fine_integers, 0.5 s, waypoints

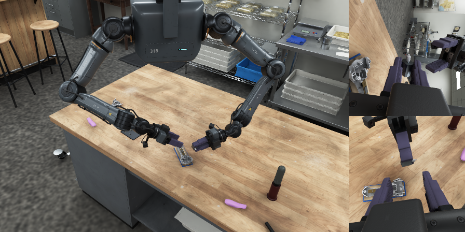R 319 9 191, -3 83 -55, 98 12 13, 54. L 317 101 140, 19 -95 -24, -13 -26 96, 20. Base. Camera 1303 -188 1077, -79 14 -59, 16 99 2
31864,901,19084,-14802,-17950,-9343,5400,31690,10111,13969,18159,204,2656,1956,0,0,0

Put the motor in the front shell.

32084,8620,14234,-14047,-18108,-9842,5400,31658,10087,13975,18152,206,2649,1650,-5,-3,-4
